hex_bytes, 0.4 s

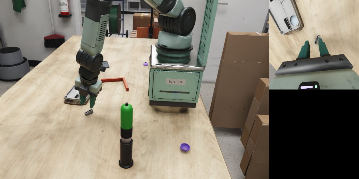R -184 504 811, -14 96 23, 94 21 -27, 32. Camera 563, 1 47 88, 100 -3 0

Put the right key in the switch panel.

7F37E483248F723C37B0A
